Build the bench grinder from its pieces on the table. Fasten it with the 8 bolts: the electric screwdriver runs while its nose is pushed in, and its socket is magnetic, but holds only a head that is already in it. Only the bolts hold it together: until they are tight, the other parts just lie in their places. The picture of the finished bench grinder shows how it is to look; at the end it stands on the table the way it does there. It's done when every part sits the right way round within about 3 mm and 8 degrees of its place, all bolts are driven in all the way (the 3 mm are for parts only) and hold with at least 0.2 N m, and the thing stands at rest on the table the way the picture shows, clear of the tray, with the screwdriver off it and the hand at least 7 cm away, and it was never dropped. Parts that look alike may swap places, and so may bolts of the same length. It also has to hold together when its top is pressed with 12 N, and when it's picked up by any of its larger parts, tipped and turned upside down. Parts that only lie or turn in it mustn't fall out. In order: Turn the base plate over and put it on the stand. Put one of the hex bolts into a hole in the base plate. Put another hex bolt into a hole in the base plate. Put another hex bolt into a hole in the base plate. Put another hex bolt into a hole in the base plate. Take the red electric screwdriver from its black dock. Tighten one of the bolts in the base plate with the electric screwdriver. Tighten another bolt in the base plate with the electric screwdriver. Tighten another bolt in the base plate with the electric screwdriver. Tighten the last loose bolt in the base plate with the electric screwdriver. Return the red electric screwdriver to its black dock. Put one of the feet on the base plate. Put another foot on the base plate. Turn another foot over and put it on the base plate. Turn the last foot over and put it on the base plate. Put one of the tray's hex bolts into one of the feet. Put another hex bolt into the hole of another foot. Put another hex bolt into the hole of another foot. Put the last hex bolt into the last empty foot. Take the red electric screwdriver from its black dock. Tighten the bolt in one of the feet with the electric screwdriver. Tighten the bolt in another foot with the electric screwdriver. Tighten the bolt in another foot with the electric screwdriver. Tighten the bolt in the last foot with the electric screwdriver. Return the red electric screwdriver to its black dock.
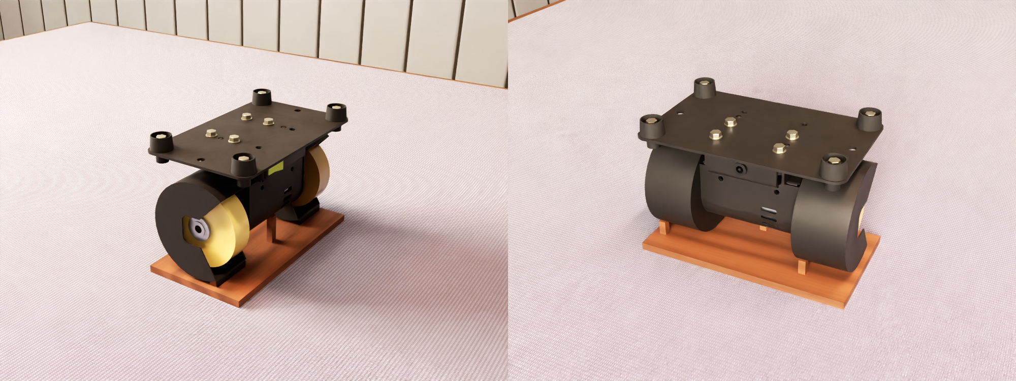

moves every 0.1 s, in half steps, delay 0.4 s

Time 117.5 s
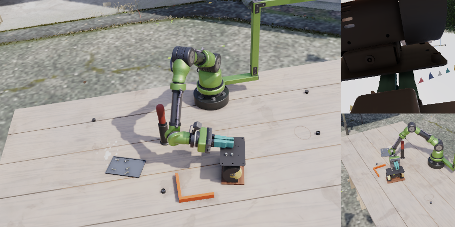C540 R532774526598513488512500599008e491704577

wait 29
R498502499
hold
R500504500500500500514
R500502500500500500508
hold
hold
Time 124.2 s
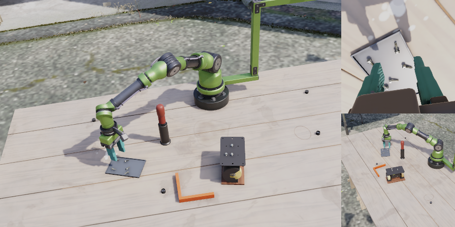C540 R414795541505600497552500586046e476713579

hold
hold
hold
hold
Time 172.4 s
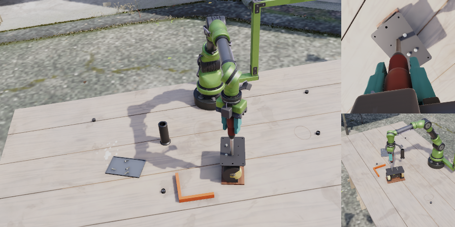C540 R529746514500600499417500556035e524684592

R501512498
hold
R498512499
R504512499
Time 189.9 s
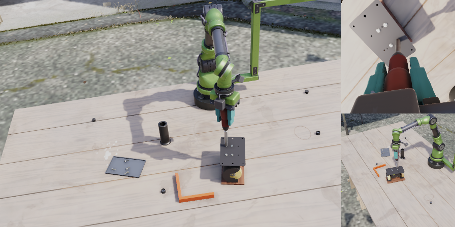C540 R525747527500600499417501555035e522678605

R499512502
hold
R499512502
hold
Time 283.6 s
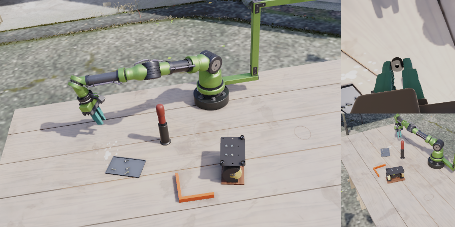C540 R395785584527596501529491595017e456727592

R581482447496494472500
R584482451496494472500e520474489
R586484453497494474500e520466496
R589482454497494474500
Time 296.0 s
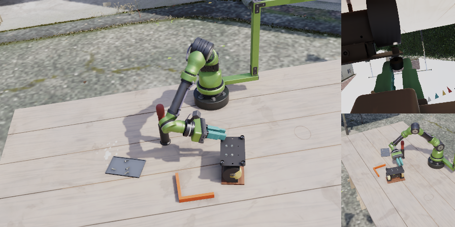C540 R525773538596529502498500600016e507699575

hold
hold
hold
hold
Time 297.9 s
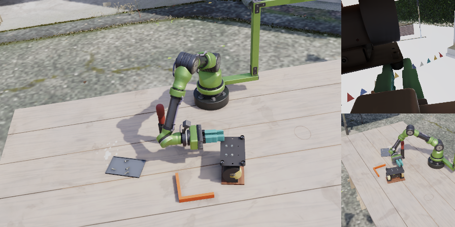C540 R524774538600503502498500600016e494709572

hold
hold
hold
hold
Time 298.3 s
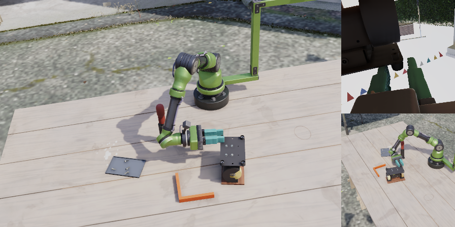C540 R524775538600503502498500600028e494709572

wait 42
R500498500
R500488500
R500474500
R496452499503500503500
R491440495507500504500
R472460489517502512500
R451490483531504520500
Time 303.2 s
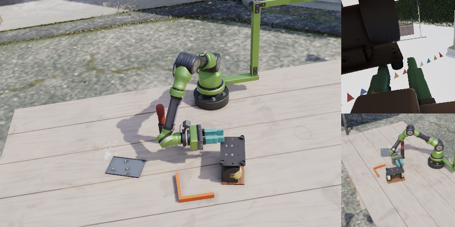C540 R524774538600503502498501600028e494708572

R434510478540506527500
R424518477547510531500
R420520475549514532500
R422518476549516532518e489520488
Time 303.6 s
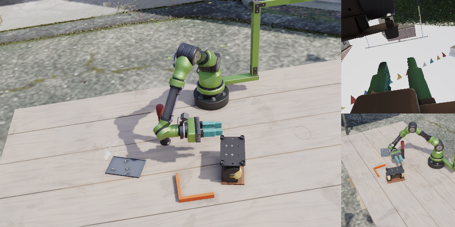C540 R521764537600508502499493600028e496701577

R422518480549520532500
R421520484546522533500e486518491
R422522487544524532500
R422522489544528532500
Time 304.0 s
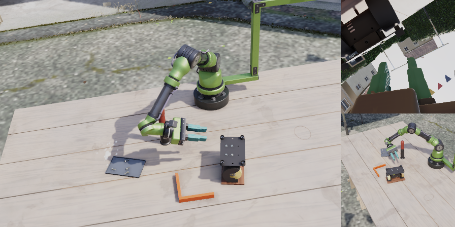C540 R505767532596529501511461591028e496704574

R424522489542532534500
R423522491540534533500
R426522496536536532500
R427522499534538531500
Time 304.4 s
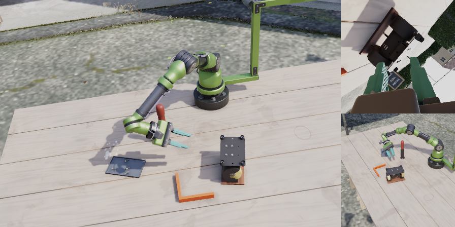C540 R487771529586551501536437569042e492709572

R428520497532540531500
R430520497532542533500
R430518502530544532500
R429516506526544531500
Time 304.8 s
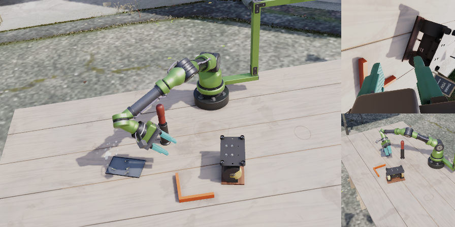C540 R470776527572570500566433534046e492716569

R430518510522546532500
R431520512519548533500
R435518516517550532500
R436516516513552531500
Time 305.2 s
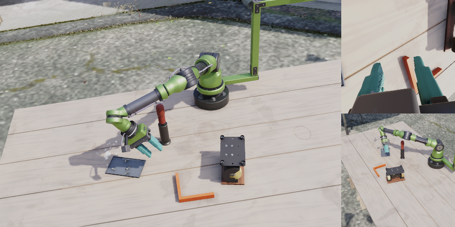C540 R455780527553585499585447494046e492723565

R436516518512552531500
R437516521508552530500e508552488
R439516523505550531500
R442520524502548528500
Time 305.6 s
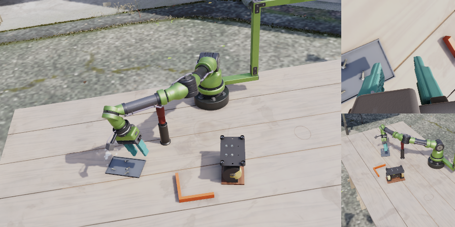C540 R439784530531595499585472456046e493731562

R456532520500536521500
R473542515500524515500
R488540507
R496532501
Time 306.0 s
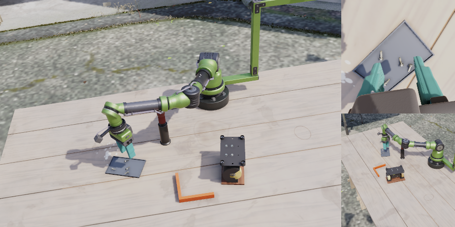C540 R426787535508600498565493424046e494741560

R500518500500500500500
R500506500
hold
hold
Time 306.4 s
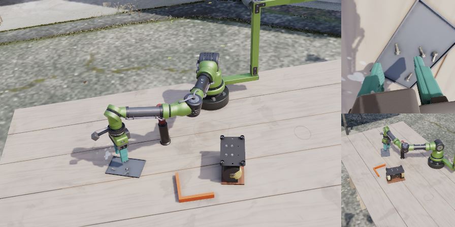C540 R419795538496600497549500413046e495751559

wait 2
Re504476499
Re507450498
Re506440502
Re503438505
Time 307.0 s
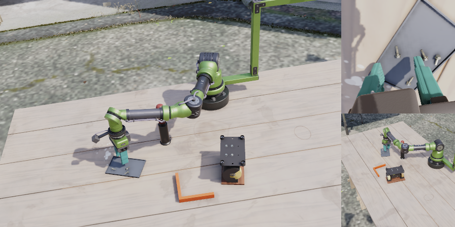C540 R419797538496600497549500413046e495752559

Re500438508
Re494440513
Re491442516
Re488444519
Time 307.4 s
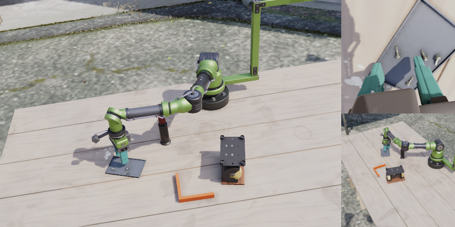C540 R419797538496600497549500413046e496744559

Re485448523
Re482450524
Re479454527
Re477458528
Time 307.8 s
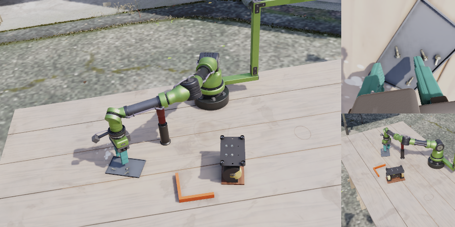C540 R419797538496600497549500413046e495730562

R500500500e474462530
Re474466530
Re472470531
Re472474531
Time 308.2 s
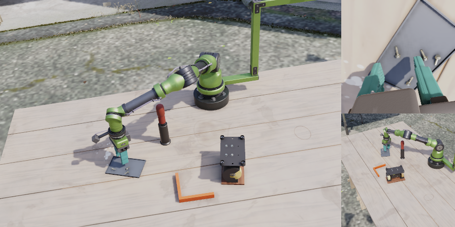C540 R419797538496600497549500413046e491719567

hold
Re493494508
hold
R500500500
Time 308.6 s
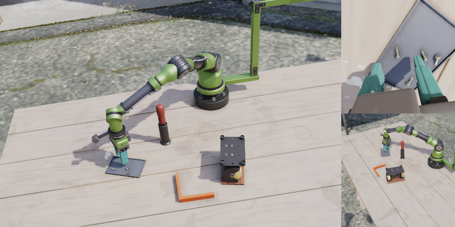C540 R419797538496600497549500413046e485712574

hold
hold
hold
hold
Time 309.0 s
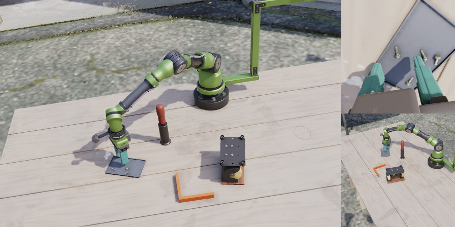C540 R419797538496600497549500413046e483710577

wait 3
R500500500500500500472
R500502500
R500504500
R500506500
R499508498
R499510498
R498508499
R500506500
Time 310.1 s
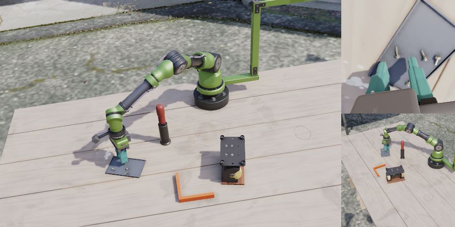C540 R419798538496600497549500413024e483710577

R500508500
R502510499
R500510500
R500510500
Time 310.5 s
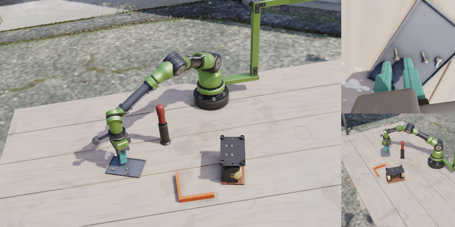C540 R418800538496600497549500413018e482711576

R500508500
R500506500
R500504500
hold
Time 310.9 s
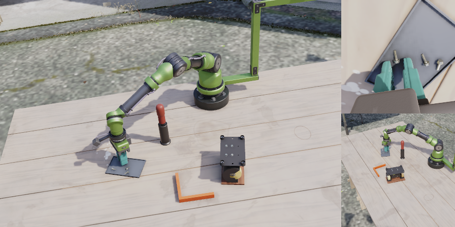C540 R419801538496600497549500413018e482712576

hold
R500500500500500500482
hold
hold
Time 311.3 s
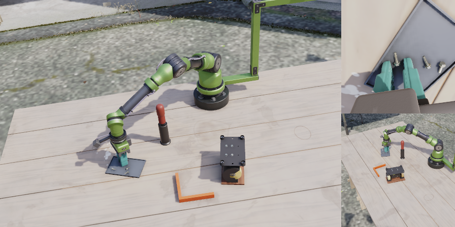C540 R419803538496600497549500413018e482713575

hold
hold
hold
hold
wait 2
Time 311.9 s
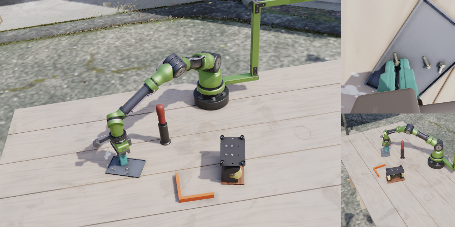C540 R419803538496600497549500413009e482713575

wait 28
R500498500
R500482500
R502464499500498500500
R514450496501490496500
R530446492505478491500
R553458485507464483500
R570474482507454477500
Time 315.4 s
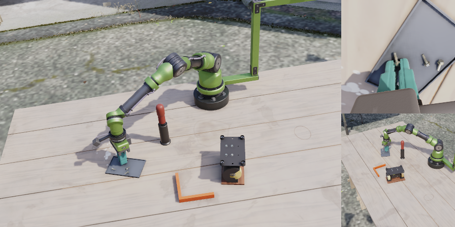C540 R419800538496600497549500413008e482712576

R579482480504448472500
R582484479501446471500
R582482479499446470500
R582482479497446468500
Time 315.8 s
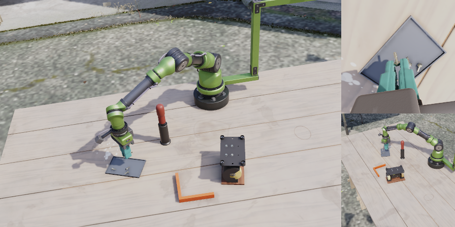C540 R427790535505600501566497425008e484708577

R582480479495446467500
R582480479492448466500
R582480479488450465500
R582482479486452464500
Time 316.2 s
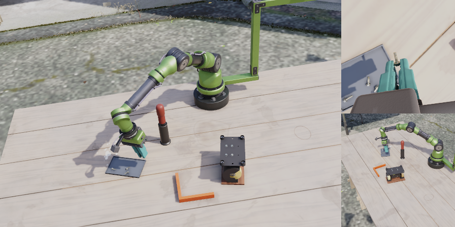C540 R445786530525597507588480458008e485707577

R582482477483452466500
R582480477481454465500
R582480477480456463500
R580482478476456461500
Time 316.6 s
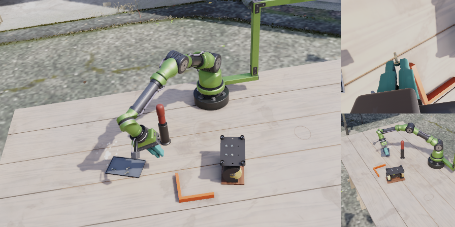C540 R463782525545588514589455496008e484709576

R579482480474458461500
R577482480472462460500
R578482478471464460500
R578482478469466457500
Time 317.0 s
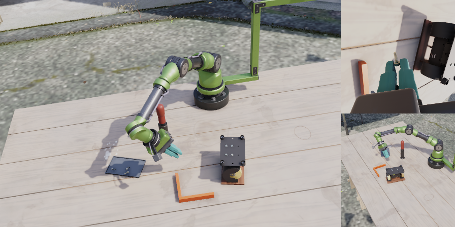C540 R481778520561576520569436533008e484713574

R580480478467468457500
R580478478465472458500
R580478477465474458500
R578478476463476457500
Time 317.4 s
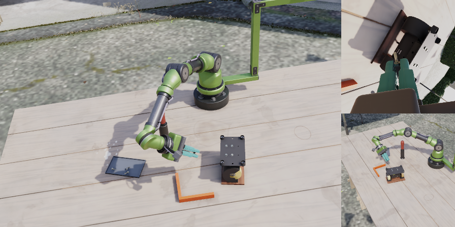C540 R499774515575561525534431564008e484718571

R578476476461480457500
R578476476461482457500
R574480477461484457500
R567484479463488457500
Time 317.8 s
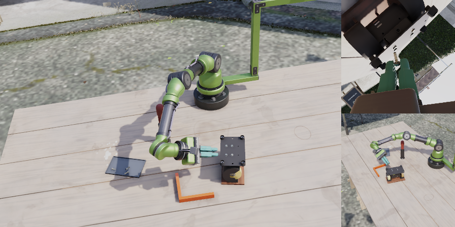C540 R516769510586542529497447585008e485726567

R551498484472494468500
R535516490481496480500
R516522495491498489500
R504522499
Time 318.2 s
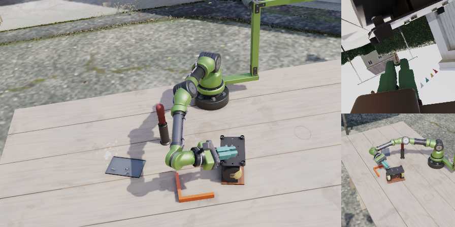C540 R533764505592522531473480594008e490735563

R500512500
hold
hold
hold
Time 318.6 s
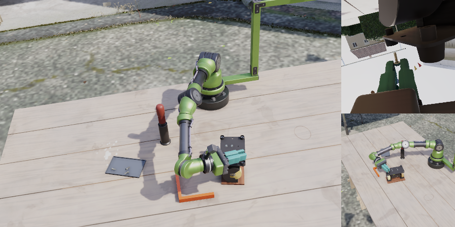C540 R539767503594513532468496595008e494743560

hold
hold
R500500500498500499500
hold
R500500500500500500500
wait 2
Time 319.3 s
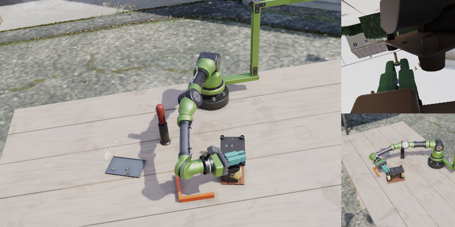C540 R539768503594513532468495595008e494744560

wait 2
R501504502
R501508502
R501508502
R501508502
R503504503
R505502504
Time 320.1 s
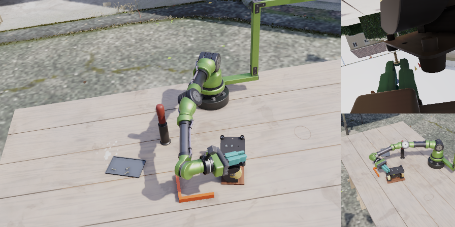C540 R540768503594513532468496595008e493743560

R501500504
R494502505e486498504
R493500502
R494500500
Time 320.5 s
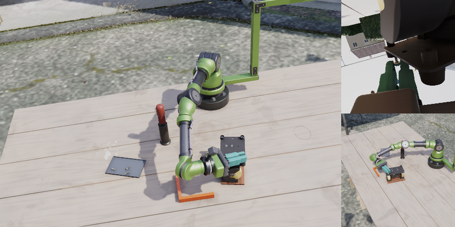C540 R540770504594513532468496595008e493743560

R492500498
R495500496
R498500493
R500500492
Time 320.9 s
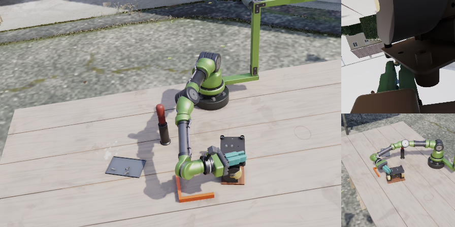C540 R540770504594513532469496595008e491742561

R504500493
R506500495
R505500497
R506500500
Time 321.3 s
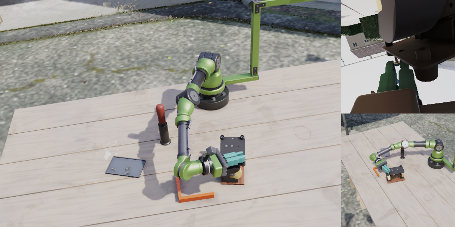C540 R538770503594513532468496595008e492744560

R508500502
R505500504
R502498507
R500500508
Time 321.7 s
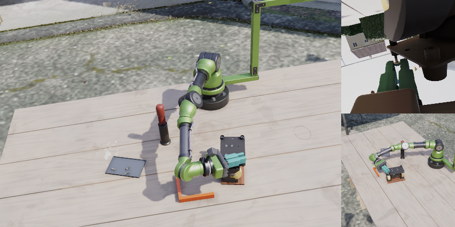C540 R539770502594513532468496595008e494746560

R498500508
R496500505
R494500498
R496502493
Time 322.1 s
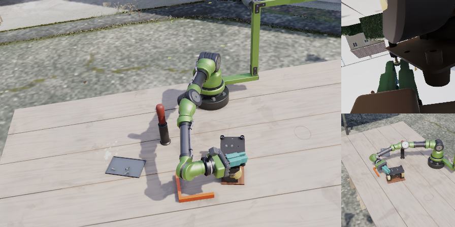C540 R541770503594513532468496595008e493744560

hold
R501502498
R500504500
R500506500
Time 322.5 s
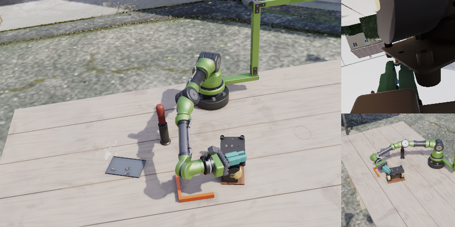C540 R540770504594513532469496595008e491743561

R500506500
R500506500
R500504500
R500504500
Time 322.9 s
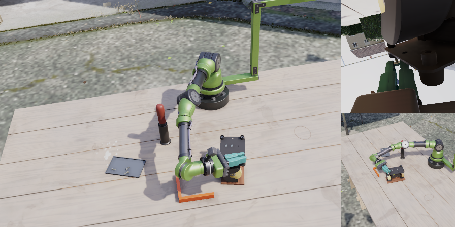C540 R540771503594513532468496595008e492745560

hold
hold
hold
hold
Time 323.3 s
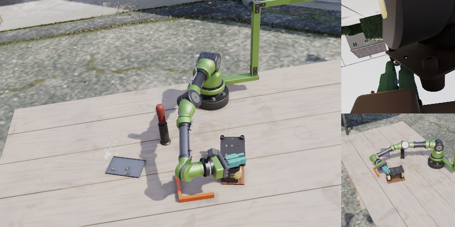C540 R540772503594513532468496595008e493745560

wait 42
R501498498
R501498498500500500514
R501498498500500500508
R500500500
hold
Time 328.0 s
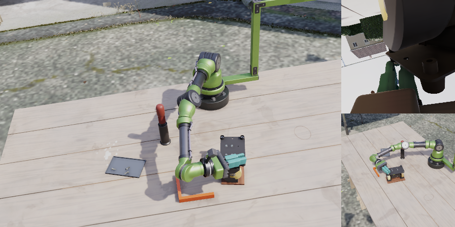C540 R540772503594513532468496595008e493746560

hold
hold
R500498500
R500488500
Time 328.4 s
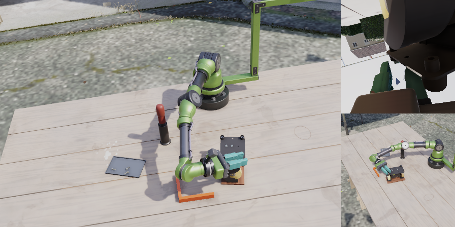C540 R540772503594513532468496595018e493746560

R498474499
R496452499498500501500
R491442501493498502500
R471460506480496504500
R446488511465492506500
